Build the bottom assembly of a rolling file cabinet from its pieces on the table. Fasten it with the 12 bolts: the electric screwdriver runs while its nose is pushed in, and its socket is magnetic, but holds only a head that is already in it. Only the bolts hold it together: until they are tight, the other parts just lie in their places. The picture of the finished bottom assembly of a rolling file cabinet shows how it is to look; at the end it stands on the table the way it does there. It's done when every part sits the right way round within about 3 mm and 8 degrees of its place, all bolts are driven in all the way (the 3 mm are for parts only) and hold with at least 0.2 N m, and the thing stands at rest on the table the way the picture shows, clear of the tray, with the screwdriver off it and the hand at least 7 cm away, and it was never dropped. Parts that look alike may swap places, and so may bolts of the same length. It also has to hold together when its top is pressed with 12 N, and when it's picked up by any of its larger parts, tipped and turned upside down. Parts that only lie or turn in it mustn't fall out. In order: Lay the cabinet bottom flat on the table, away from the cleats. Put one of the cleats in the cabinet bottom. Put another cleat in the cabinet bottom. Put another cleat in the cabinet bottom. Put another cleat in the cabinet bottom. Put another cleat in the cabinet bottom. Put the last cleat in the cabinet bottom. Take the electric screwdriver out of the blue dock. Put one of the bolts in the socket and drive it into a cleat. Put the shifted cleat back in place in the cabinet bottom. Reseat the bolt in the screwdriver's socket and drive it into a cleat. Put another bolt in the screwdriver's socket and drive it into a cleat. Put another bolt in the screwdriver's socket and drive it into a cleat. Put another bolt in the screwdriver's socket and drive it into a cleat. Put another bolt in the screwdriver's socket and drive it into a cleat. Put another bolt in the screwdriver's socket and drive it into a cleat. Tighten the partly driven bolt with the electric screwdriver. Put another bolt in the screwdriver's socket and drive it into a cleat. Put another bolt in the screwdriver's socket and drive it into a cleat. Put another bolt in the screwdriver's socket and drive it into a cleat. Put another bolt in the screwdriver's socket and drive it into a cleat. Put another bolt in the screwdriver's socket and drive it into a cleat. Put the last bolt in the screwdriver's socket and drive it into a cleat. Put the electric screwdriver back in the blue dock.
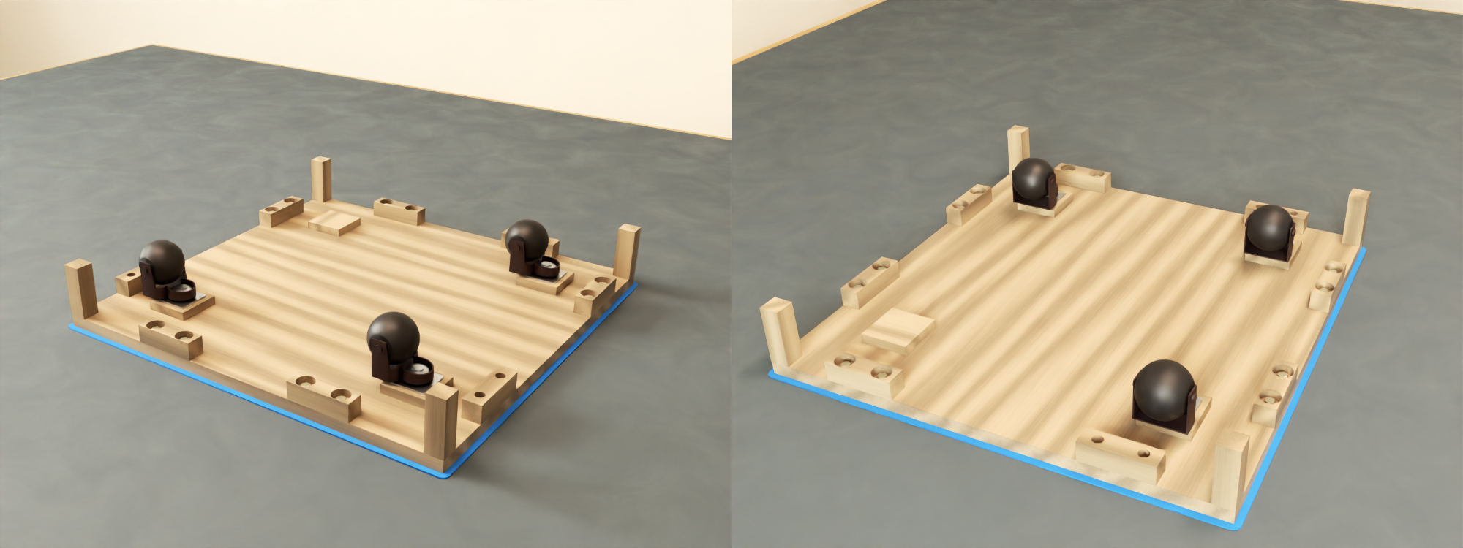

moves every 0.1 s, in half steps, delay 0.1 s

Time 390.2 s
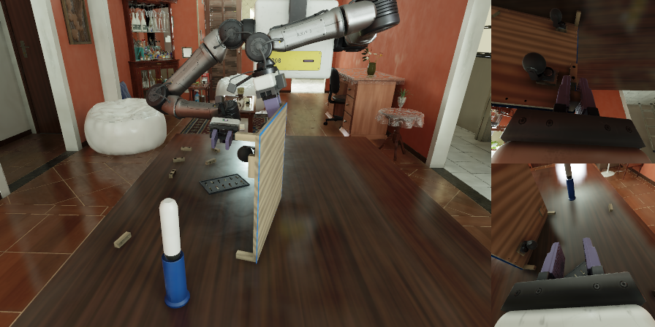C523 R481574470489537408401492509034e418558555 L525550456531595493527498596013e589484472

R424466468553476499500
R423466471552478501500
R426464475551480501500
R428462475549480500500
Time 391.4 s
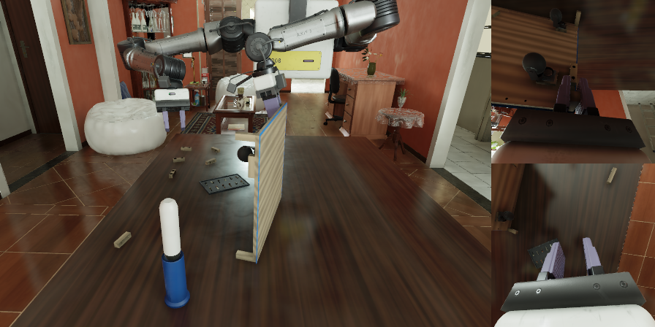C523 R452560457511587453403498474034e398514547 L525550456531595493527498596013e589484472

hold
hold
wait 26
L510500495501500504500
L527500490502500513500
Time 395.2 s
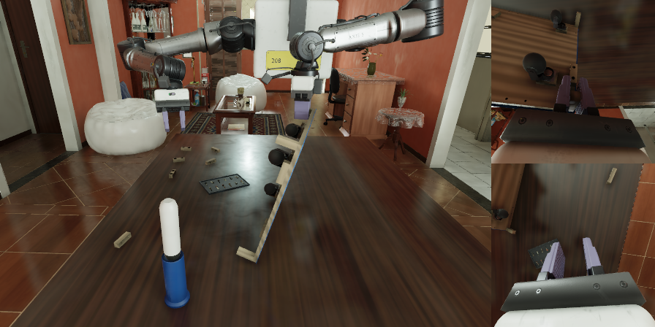C523 R452560457511587452403498474034e398514547 L544552451502600501528499596013e621489471

L550524479505500521500
L551526482505500521500e571534522
Re500500500 L549528485505498521500
L549532485505498521500
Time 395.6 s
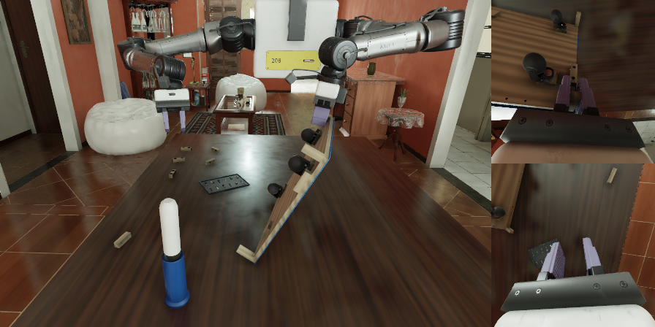C523 R452560457511587452403498474034e398515547 L554555447485599506528499596013e637495474

L548534485505498521500
L548536485505500521500
L545536486505498521500
L543534487505498521500
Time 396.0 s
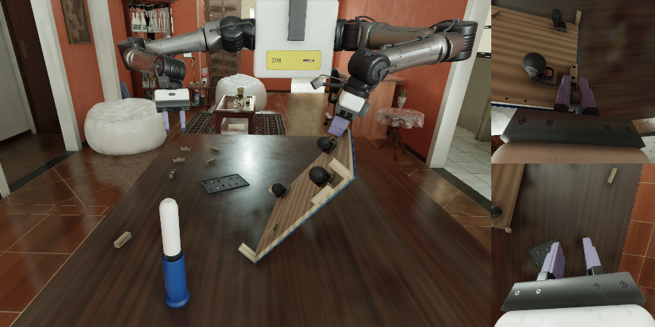C523 R452561457511587453403498474034e398514547 L565561444468594511529499596013e650502480

L542534489505498521500
L542534489505498521500
L538536488505498521500
L536534487504500520500
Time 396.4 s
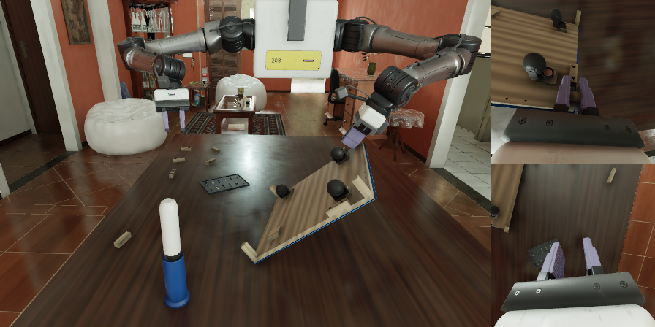C523 R452560457511587452403498474034e398514547 L573568442453587515528499596013e659512486

L536536487504500518500
L536536487504498520500
L536542489505498521500
L533544490505498521500
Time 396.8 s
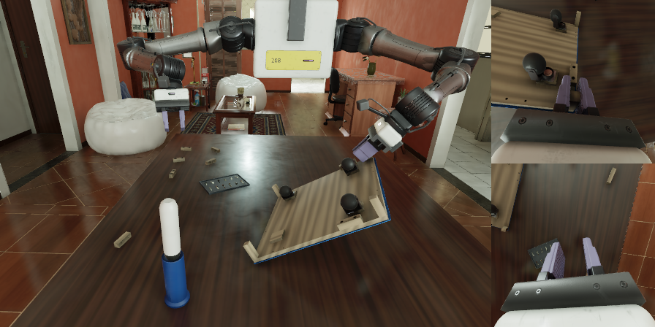C523 R452560457511587452403498474034e398514547 L581576439439577519529499596013e662520492

L529542491504498518500
L523534493503498516500
L516522495501498509500
hold
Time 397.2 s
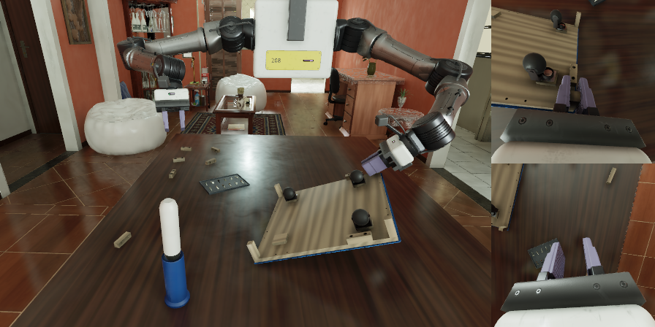C523 R452560457511587453403498474034e398514547 L586585438428566522529499596013e662530495

hold
hold
hold
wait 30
L506498500504498501500
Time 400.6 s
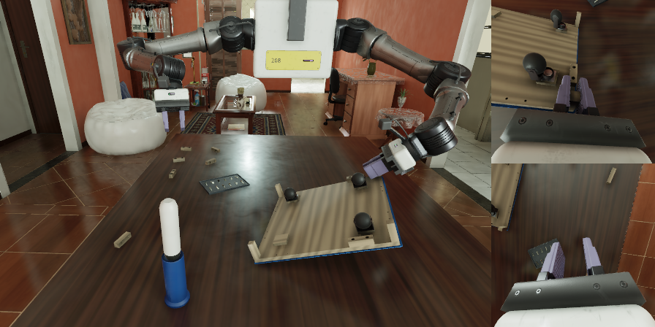C523 R452560457511587453403498474034e398514547 L587586438427565522529499596013e662531496

L510496501511494506500
L515494505518492510500
L517494506521492512500
L518494508521492513500
